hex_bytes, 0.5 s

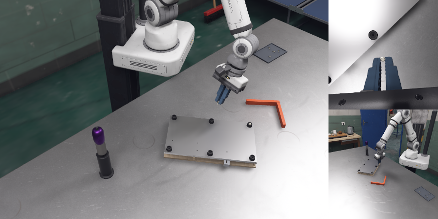R 207 785 840, -26 96 -10, -69 -11 71, 6. Base. Camera 1651, 0 71 71, 100 0 0

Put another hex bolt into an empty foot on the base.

95F76698B7B590A8A8F24800800800
